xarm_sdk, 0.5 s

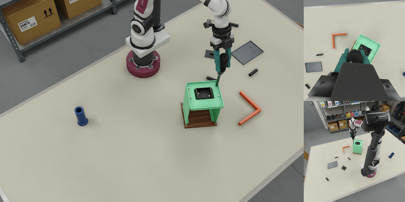R 405 89 1086, 34 -6 -94, -17 -99 0, 35. Camera 899 -643 2135, -43 33 -84, 61 79 0
arm.set_servo_cartesian([405.0, 88.6, 1086.2, 179.9, -20.5, -9.9])
arm.set_gripper_position(374)

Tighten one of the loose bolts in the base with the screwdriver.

arm.set_servo_cartesian([405.5, 88.2, 1080.8, 179.8, -20.7, -9.9])
arm.set_gripper_position(0)
